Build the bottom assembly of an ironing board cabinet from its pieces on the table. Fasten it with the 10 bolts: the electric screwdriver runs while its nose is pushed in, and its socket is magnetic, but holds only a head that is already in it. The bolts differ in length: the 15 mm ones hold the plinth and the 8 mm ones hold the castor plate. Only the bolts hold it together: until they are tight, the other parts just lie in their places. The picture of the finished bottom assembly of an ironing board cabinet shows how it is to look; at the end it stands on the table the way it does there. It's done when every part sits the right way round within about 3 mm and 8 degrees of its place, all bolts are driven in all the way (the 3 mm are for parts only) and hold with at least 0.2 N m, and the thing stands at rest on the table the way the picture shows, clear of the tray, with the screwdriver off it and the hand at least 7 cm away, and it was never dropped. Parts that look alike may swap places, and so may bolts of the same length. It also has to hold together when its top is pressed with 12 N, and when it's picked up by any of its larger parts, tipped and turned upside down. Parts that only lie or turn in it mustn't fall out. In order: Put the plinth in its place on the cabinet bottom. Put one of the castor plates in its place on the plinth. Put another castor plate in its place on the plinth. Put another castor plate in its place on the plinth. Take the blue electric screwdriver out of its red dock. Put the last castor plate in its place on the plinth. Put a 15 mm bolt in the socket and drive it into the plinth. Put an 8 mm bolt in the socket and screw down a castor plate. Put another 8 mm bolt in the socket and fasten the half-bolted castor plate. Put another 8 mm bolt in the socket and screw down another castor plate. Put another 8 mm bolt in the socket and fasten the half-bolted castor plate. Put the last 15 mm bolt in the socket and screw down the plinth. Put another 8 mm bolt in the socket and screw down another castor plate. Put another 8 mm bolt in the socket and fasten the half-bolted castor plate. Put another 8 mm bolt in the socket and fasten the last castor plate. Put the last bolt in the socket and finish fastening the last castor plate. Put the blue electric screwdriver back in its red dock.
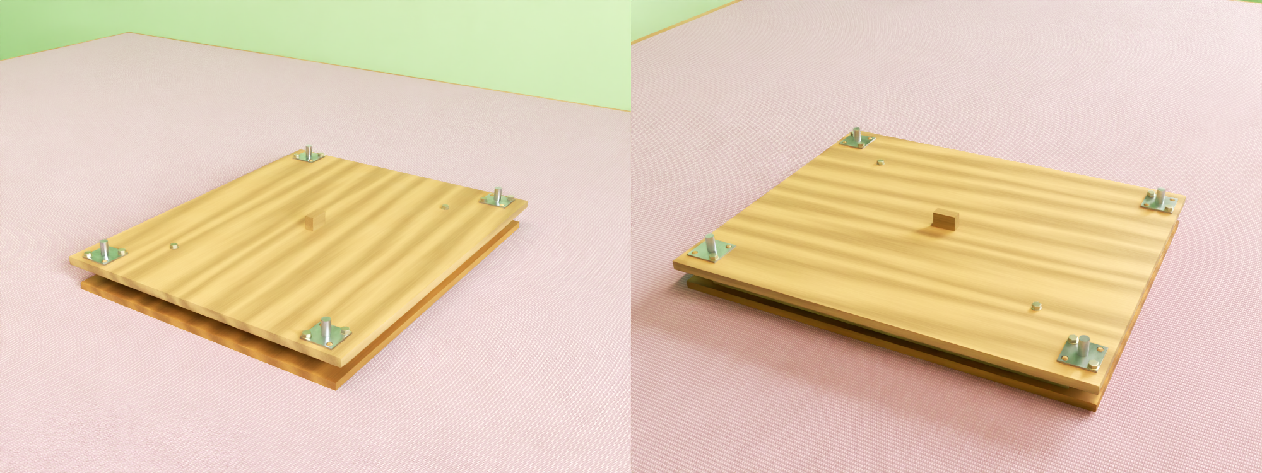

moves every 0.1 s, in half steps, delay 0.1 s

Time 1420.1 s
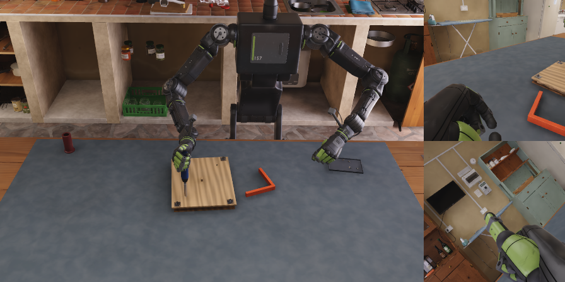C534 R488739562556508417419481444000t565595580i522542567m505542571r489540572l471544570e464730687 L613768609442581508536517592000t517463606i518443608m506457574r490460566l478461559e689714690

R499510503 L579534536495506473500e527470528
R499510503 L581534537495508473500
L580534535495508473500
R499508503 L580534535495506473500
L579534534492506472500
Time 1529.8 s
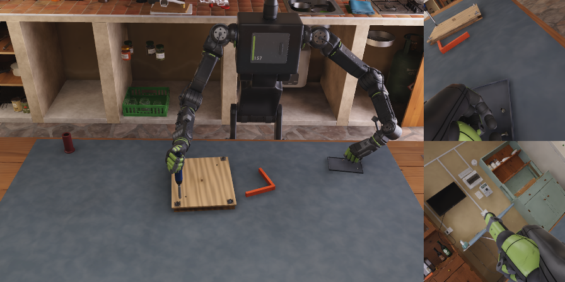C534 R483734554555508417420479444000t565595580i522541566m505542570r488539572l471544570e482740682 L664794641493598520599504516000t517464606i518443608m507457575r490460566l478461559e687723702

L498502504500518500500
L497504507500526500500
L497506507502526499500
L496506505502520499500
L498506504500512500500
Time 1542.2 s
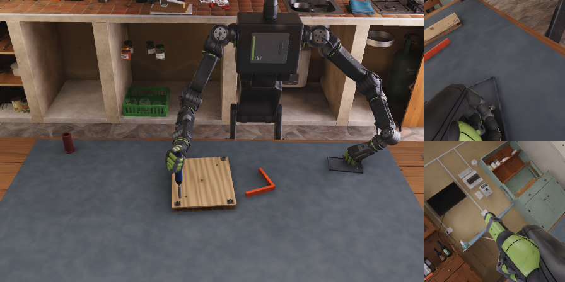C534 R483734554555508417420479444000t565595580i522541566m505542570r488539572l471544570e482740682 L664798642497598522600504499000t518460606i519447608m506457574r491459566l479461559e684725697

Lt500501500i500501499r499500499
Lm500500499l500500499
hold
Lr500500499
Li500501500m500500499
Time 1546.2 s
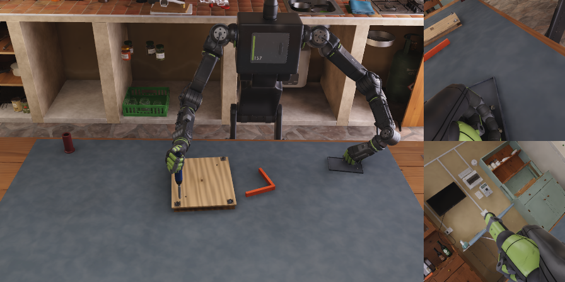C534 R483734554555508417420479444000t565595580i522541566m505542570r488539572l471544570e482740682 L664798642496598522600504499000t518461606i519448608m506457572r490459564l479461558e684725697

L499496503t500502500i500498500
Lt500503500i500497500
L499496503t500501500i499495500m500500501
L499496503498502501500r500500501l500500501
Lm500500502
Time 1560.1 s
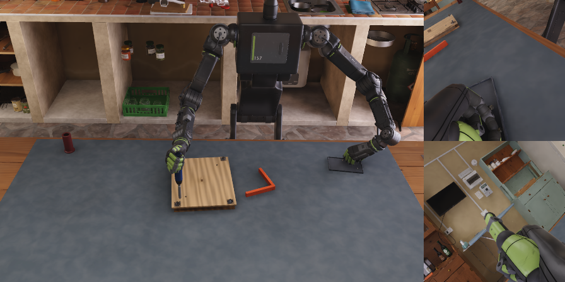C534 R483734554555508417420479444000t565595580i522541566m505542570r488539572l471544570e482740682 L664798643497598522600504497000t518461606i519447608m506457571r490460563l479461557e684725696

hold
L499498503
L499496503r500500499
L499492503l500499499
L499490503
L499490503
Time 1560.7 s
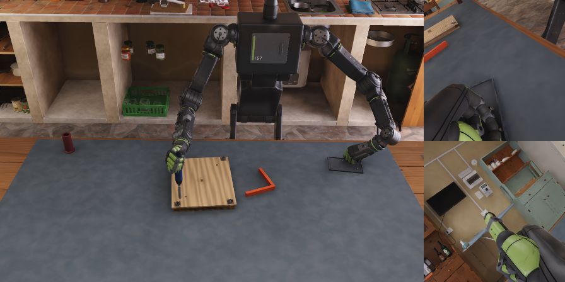C534 R483734554555508417420479444000t565595580i522541566m505542570r488539572l471544570e482740682 L664797643497598522600504497000t518461606i519447608m506457570r490459562l478460556e684725697

Lt500498499
hold
hold
hold
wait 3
L499494503
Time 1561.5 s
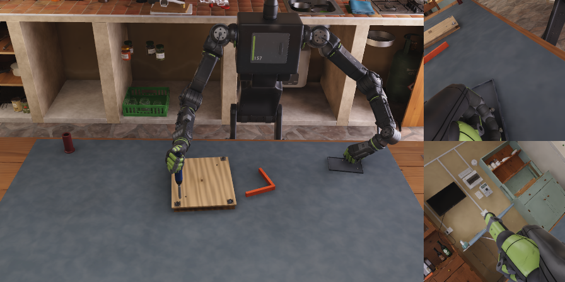C534 R483734554555508417420479444000t565595580i522541566m505542570r488539572l471544570e482740682 L664796643497598522600504497000t518461606i519447608m506457570r490459562l478460556e685725697

L498490501
L499488503t500499499
hold
L499496503r500500501
hold
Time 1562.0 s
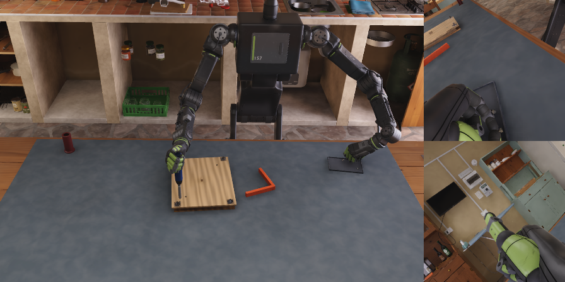C534 R483734554555508417420479444000t565595580i522541566m505542570r488539572l471544570e482740682 L664795643497598522600504497000t518461606i519447608m506457570r490459562l478460556e685724698

Ll501501501
hold
Lm500500501
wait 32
R500492504 L498494501
R504488507 L497492499500498500500
R515484512501496497500 L490490495504492500500
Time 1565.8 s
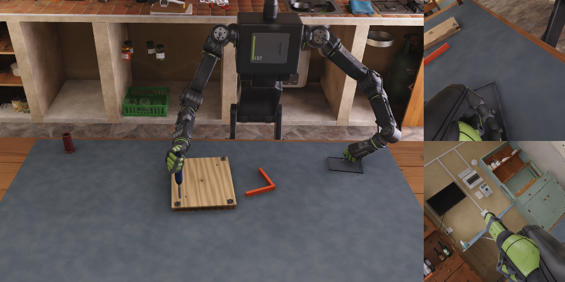C534 R483733554555508417420479444000t565595580i522541566m505542570r488539572l471544570e484741682 L664794643497598522600504497000t518461606i519447608m506457571r490459563l479461557e685724698

R525478518500492496500e515514509 L483488492509486499500
R537470526498488492500e514518515 L474486485513480502500
R550468535496484490500e514520522 L467486480517474501500
R558466542494480487500 L462486476520468502500
R565468545495478484500 L461486475521464504500
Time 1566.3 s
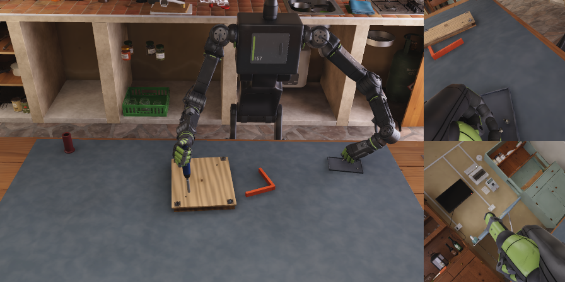C534 R492728559562503422423483438000t565595580i522541566m505542570r488539572l471544570e487745686 L659792640493595530599504512000t518461606i519447608m506457571r490459563l479461557e684725695

R566470546496478486500 L458488474523462507500
R569470547496478486500 L457490475521462508500
R569472544495476484500e485502521 L457492475521462508500
R567474544493476485500e473496517 L460492477520464509500
R563474541493478485500e475494513 L460490477518466510500
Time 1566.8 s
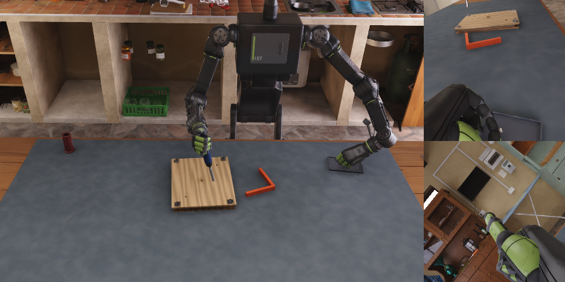C534 R513719573578488438437490423000t565595580i522541566m505542570r488539572l471544570e485748695 L646789632472585545587503549000t518461606i519447608m506457571r490459563l479461557e678729691

R564474540495478484500e502504511 L464492480517466513500
R564472540496478486500e521512508 L465492481516468514500
R567474541494476487500 L468492482513470513500
R564476540493476485500 L468492482512470512500
R563476539493478485500 L469494484512470512500
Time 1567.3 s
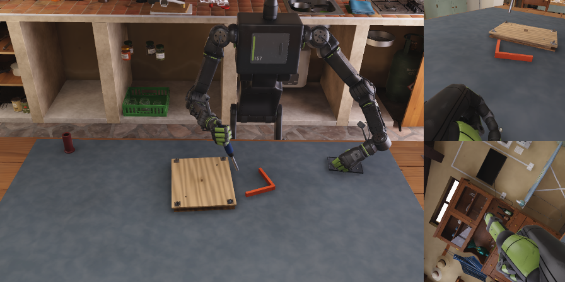C534 R531713584586474456453493412000t565595580i522541566m505542570r488539572l471544570e490751698 L635787626449573545568502573000t518461606i519447608m506457571r490459563l479461557e676733693

R562476537493478485500 L469492484511472514500
R564478536495478484500e549512503 L470494485508474514500
R563480534495478484500e542508500 L470494485508474514500
R565480533494478487500e538506498 L471494487508474514500
R564482531494478487500e545506496 L474494488506476513500
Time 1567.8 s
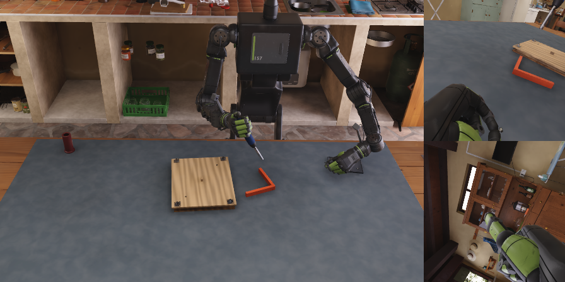C534 R549707594588459476471494405000t565595580i522541566m505542570r488539572l471544570e503755699 L627785621430562536547502588000t518461606i519447608m506457571r490459563l479461557e673737697

R564482531495478484500e550504498 L474494488506478513500
R565484530495478484500 L472494489506478513500
R567484529493476485500e547500492 L472494489504476514500
R564484529493478485500e533498489 L475494490504476514500
R562484528494480487500e526496489 L473492491503478512500
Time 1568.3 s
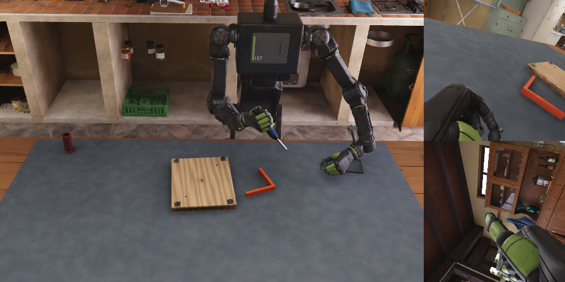C534 R567703602584446497490491401000t565595580i522541566m505542570r488539572l471544570e516755698 L619784617416550522526501596000t518461606i519447608m506457571r490459563l479461557e670741702

R554486523495482489500e520494487 L472492489503478512500
R544488518496484490500e514494484 L472494489501478513500
R529490513498490492500e506496487 L470492490501478513500
R517492508498494497500 L471490492501478513500
R509496506499496498500 L474488492501480513500
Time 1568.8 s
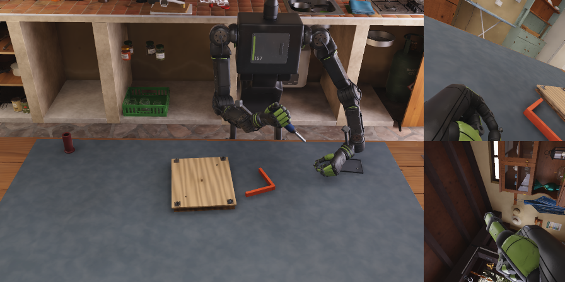C534 R579700607578438509502488401000t565595580i522541566m505542570r488539572l471544570e519754695 L612782613408539505506501600000t518461606i519447608m506457571r490459563l479461557e666746708

L480488494502484511500
L485488498501490506500
L490488499
L494494501500498500500
hold
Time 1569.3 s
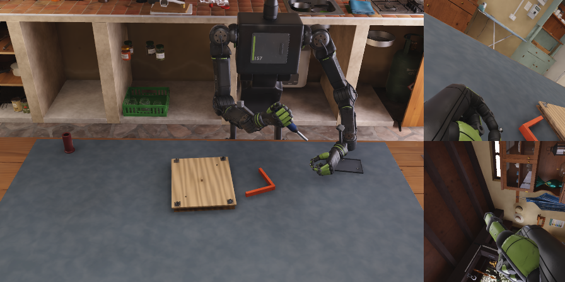C534 R580700607577437511504488401000t565595580i522541566m505542570r488539572l471544570e520754695 L608779611406533496496500600000t518461606i519447608m506457571r490459563l479461557e664747710

hold
L498496501
hold
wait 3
L497494502t500499500
L497492502
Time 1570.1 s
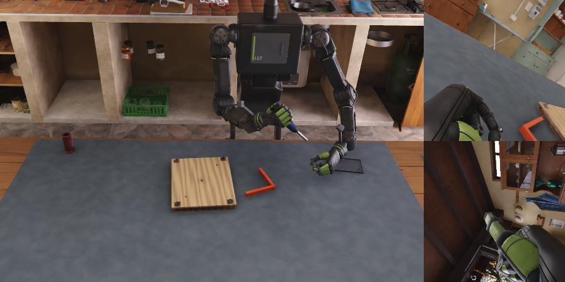C534 R580700607577437511504488401000t565595580i522541566m505542570r488539572l471544570e520754695 L608779611406533496495500600000t518461606i519447608m506457571r490459563l479461557e664747710

hold
hold
Lr500500501
hold
Lm500500501
hold
Ll500500501
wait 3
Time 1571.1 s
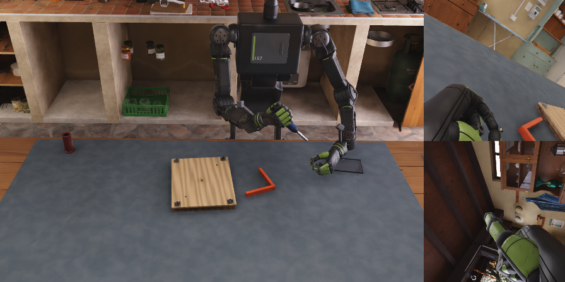C534 R580700607577437511504488401000t565595580i522541566m505542570r488539572l471544570e520754695 L607778611406533496495500600000t518461606i519447608m506457571r490459564l479461558e664747710

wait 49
R498498504497498499500e494498494
R499504505495496499500 L498496501499500503500
R501516509488492500500e497496488
R501532513480484498500e494492478 L497494502499500505500
R498544515475478497500e490486464 L497492502499500510500
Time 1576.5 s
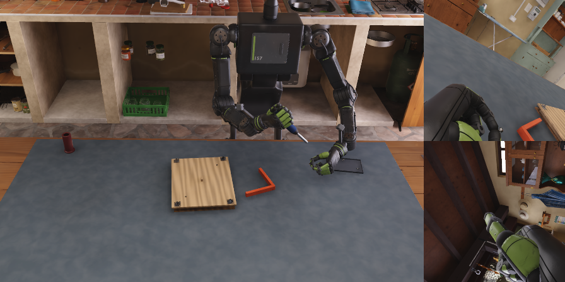C534 R580703609576438518508481402000t565595580i522541566m505542570r488539572l471544570e519754694 L608778611405531496495500600000t518461606i519447608m506457571r490459564l479461558e664747710

R497552518469474495500r500501495e493478450 L497492502500500512500
R498554520467474496500 L498492501500500512500
R500554519470476497500e499466437 L499494503501500509500
R503546517476480496500e497464438 L498494504500500507500
R504536514485486498500 L498494501499500505500
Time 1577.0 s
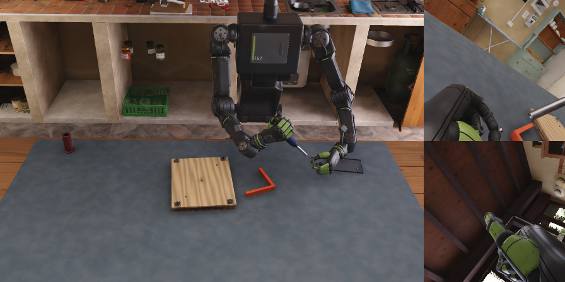C534 R580719614566445552529455415000t565595580i522541565m505542570r488539572l471544570e518746679 L607776611402521496495499600000t518461606i519447608m506457571r490459564l479461558e660749710

R506526510490492499500e505478466
R511516507 L499496503501500502500
R509508504
R507504503e500490488
R502500503498500501500 L497496502
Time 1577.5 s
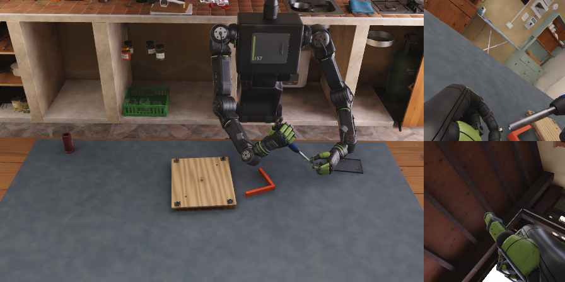C534 R582725616563447556531452418000t565595580i522541565m505542570r488539572l471544570e519743674 L607776611402519496495499600000t518461606i519447608m506457571r490459564l479461558e660749710

R499498503
hold
hold
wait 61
L497496502
L495494503500502500500
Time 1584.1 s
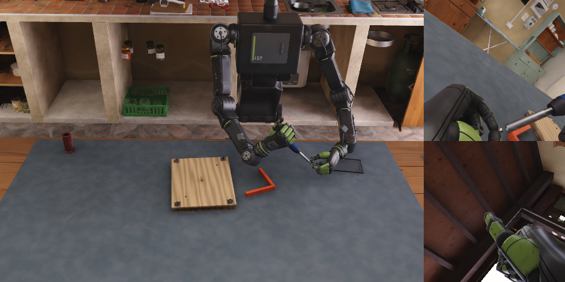C534 R582725615564447556532452418000t565595580i522541565m505542570r488539572l471544570e518743674 L607776611402519496495499600000t518461606i519447608m506457571r490459564l479461558e660749710

L495494503
L497494502
L497494502
L497494502
L495494503
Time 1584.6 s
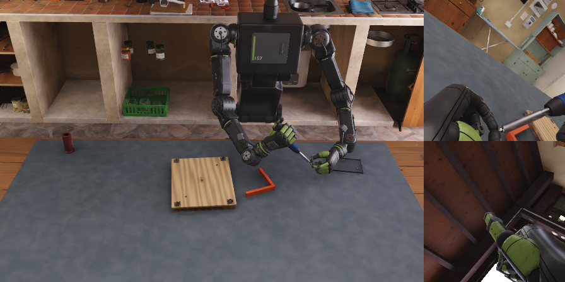C534 R582725615564447556532452418000t565595580i522541565m505542570r488539572l471544570e518743674 L606775611402519497496499600000t518461606i519447608m506457571r490459564l479461558e660749710

hold
L497498502497496499500
L496498500
L496498500504504500500
L496498500
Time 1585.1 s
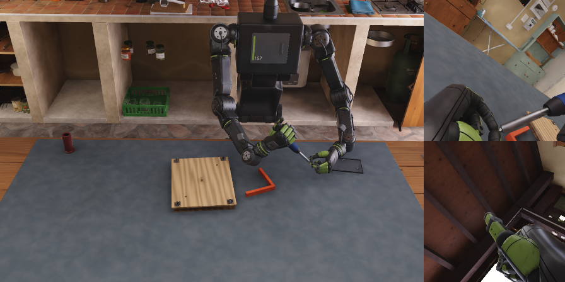C534 R582725616564447556532452418000t565595580i522541565m505542570r488539572l471544570e518743674 L605775611402520497496498600000t518461606i519447608m506457571r490459564l479461558e660749710

L498498501496496500500
L497498502
L496498500504506500500
L495498499
L497500499497496499500
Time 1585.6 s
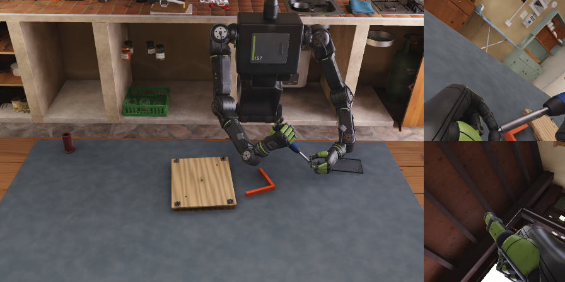C534 R582725616564447556531452418000t565595580i522541565m505542570r488539572l471544570e518743674 L605775611402520499498497600000t518461606i519447608m506457571r490459564l479461558e660749708

L497500502492490498500
L498496504497498499500
L498496504505506501500
L498496501508510502500
L500496500508510502500
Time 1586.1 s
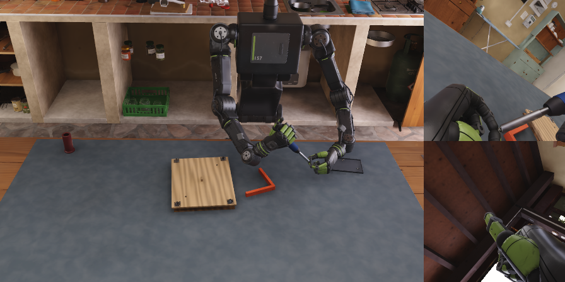C534 R582725616564447556532452418000t565595580i522541565m505542570r488539572l471544570e518743674 L605775611402519499498497600000t518461606i519447608m506457571r490459564l479461558e660749708

L501496502507508500500
hold
L499494503495494499500
L500494504486486497500
L500494504484482496500
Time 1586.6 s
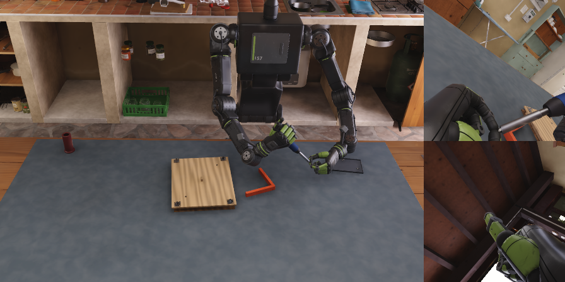C534 R582725615564447556531452418000t565595580i522541565m505542570r488539572l471544570e518743674 L605775611402520497497498600000t518461606i519447608m506457571r490459564l479461558e660749710

L500496504490488499500
L499496503503502501500
L498496501511512503500
L500496500513516502500
hold
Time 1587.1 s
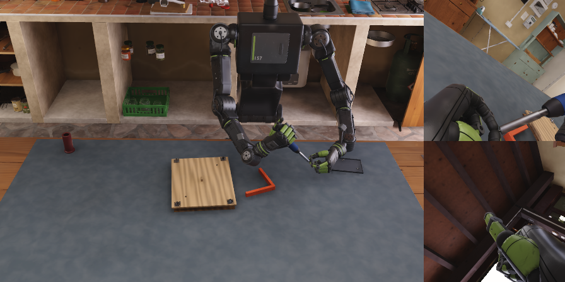C534 R582725615564447556531452418000t565595580i522541565m505542570r488539572l471544570e518743674 L606774611402519500499496600000t518461606i519447608m506457571r490459564l479461558e661749709

L499496503497498499500e504498500
L499498505493492500500
L499500503
L498502501
L500504500
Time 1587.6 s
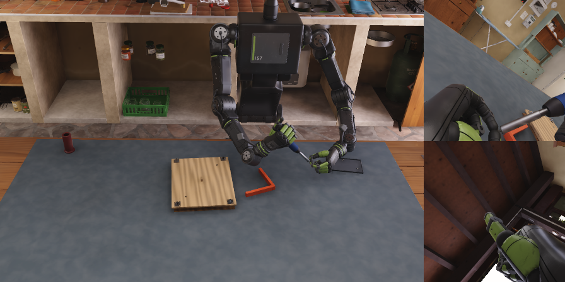C534 R582725616564447556531452418000t565595580i522541565m505542570r488539572l471544570e518743674 L606775611402519497497498600000t518461606i519447608m506457571r490459564l479461558e661749710

L500504500
L501504502
L502504503t499500500
L503502505t499500500
L502500503t500501500
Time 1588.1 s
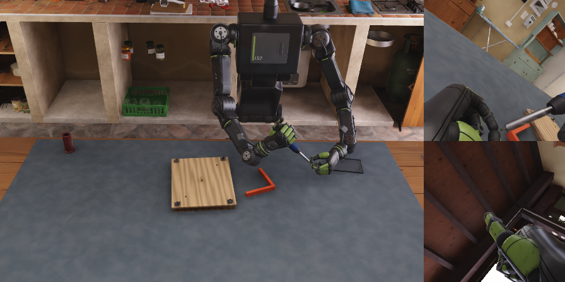C534 R582725616564447556532452418000t565595580i522541565m505542570r488539572l471544570e518743674 L607776611402519497497498600000t517460606i519448608m506457571r490459564l479461558e660749709

Lt501500500
hold
hold
hold
hold
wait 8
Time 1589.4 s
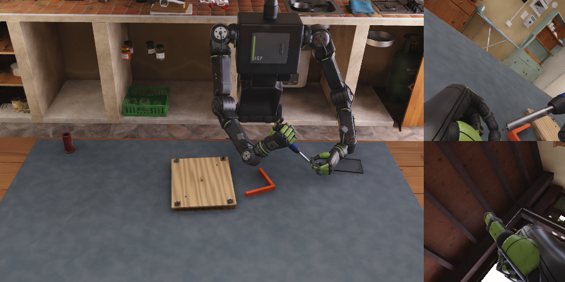C534 R582725615564447556532452418000t565595580i522541565m505542570r488539572l471544570e518743674 L607776611402519497497498600000t518461606i519448608m506457571r490459564l479461558e660749709

hold
hold
hold
hold
hold
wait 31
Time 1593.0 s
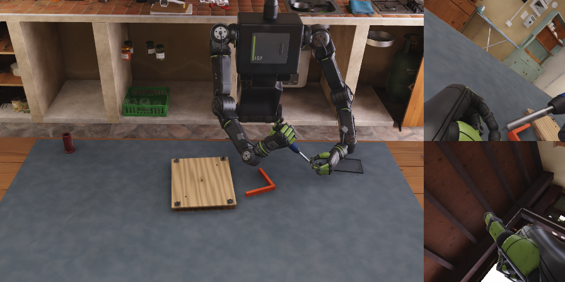C534 R582725615564447556532452418000t565595580i522541565m505542570r488539572l471544570e518743674 L607776611402519497497498600000t518461606i519448608m506457571r490459564l479461558e660749709

hold
hold
hold
hold
hold
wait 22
